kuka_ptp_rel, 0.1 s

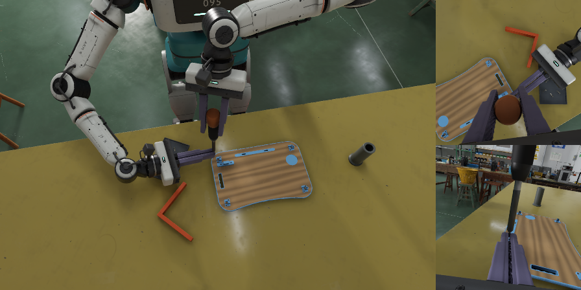R joints 48 43 -67 77 -36 67 -99, 448 -56 71, -17 96 -23, 99 17 0, 2. L joints 121 10 -100 96 -78 74 -115, 459 -49 249, 32 -12 -94, -35 -94 0, 35. Torso joints 298. Base. Camera 806 -93 871, -43 7 -90, 16 99 0

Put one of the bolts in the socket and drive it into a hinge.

R: GRIP(0.0)
L: PTP_REL {A1 0.51, A2 -1.10, A3 -0.50, A4 -0.69, A5 0.19, A6 0.85, A7 4.19}
L: GRIP(24.7)
